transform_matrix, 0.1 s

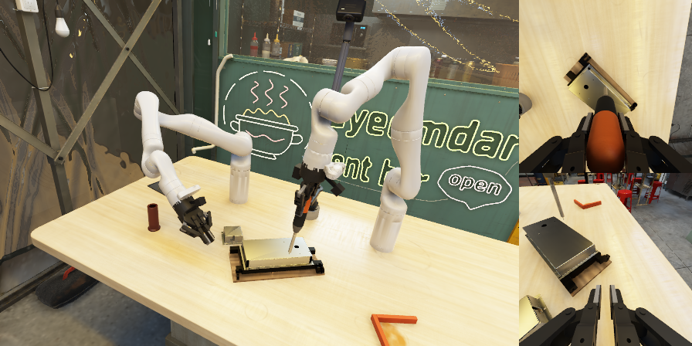R 491 -215 863, 13 79 -60, 99 -17 0, 12. L 405 70 1034, -2 -11 -99, 99 -14 0, 35. Camera 1173 251 1484, -83 -36 -42, -43 90 8
right matrix: 0.104 0.986 0.133 0.491 0.591 -0.169 0.789 -0.215 0.800 -0.004 -0.600 0.863; gripper: 0.012
left matrix: 0.135 0.991 -0.015 0.405 0.984 -0.136 -0.111 0.070 -0.112 0.000 -0.994 1.034; gripper: 0.035

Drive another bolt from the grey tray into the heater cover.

right matrix: 0.104 0.986 0.132 0.491 0.591 -0.168 0.789 -0.215 0.800 -0.004 -0.600 0.863
left matrix: 0.145 0.989 -0.004 0.380 0.989 -0.145 -0.033 0.107 -0.033 0.001 -0.999 1.029; gripper: 0.025
